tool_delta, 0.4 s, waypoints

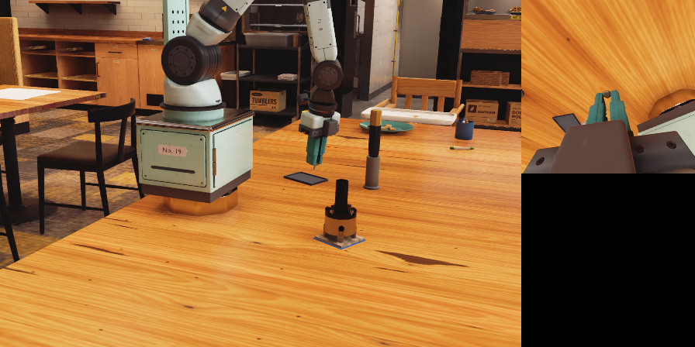R 141 363 1452, -9 99 14, -76 2 -64, 11. Camera 498, 0 27 96, 100 -1 0

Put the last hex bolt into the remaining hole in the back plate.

R622600484501556497489
